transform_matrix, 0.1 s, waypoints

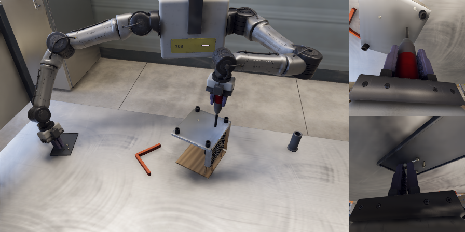R 345 -647 30, 19 29 -94, -84 55 0, 6. L 435 63 322, -1 0 -100, 41 91 -1, 34. Base. Camera 1281 -154 960, -77 4 -64, 6 100 -1
right matrix: -0.514 -0.837 0.190 0.345 -0.786 0.548 0.286 -0.647 -0.343 -0.002 -0.939 0.030; gripper: 0.006
left matrix: -0.912 0.410 -0.006 0.435 0.410 0.912 -0.004 0.063 0.004 -0.006 -1.000 0.322; gripper: 0.034
base: 0.000 0.000 0.000

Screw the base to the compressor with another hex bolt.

right matrix: -0.503 -0.844 0.186 0.319 -0.794 0.536 0.286 -0.649 -0.341 -0.004 -0.940 0.030; gripper: 0.000
left matrix: -0.912 0.410 0.005 0.435 0.410 0.912 -0.003 0.063 -0.005 0.000 -1.000 0.319; gripper: 0.000
